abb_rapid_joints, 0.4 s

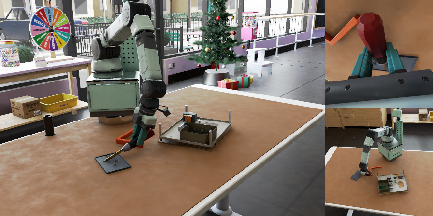R joints -32 58 -8 94 -10 42 92, 443 126 66, -9 -31 -95, 83 50 -25, 31. Camera 1654 178 572, -95 4 -30, 5 100 -2
MoveAbsJ [-31.6,57.9,-8.0,93.9,-10.2,42.2,92.2], vmax, fine, tool0;
g_MoveTo 30.8;

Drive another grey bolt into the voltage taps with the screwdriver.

MoveAbsJ [-31.0,57.9,-8.2,93.9,-10.3,42.1,91.6], vmax, fine, tool0;
g_MoveTo 0.0;
